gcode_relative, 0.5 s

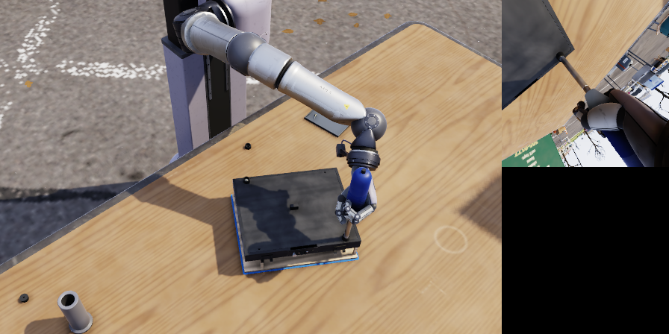R 683 -287 941, -4 -95 -32, 90 11 -43, 0, tips 31 50 88, 17 31 67, 4 30 67, -8 26 62. Base. Camera 994 -803 1788, -48 43 -77, 66 75 1

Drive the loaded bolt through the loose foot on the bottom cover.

G91 G1 X1.7 Y-2.1 Z-0.8
M100 (index) 0.1 0.0 1.0
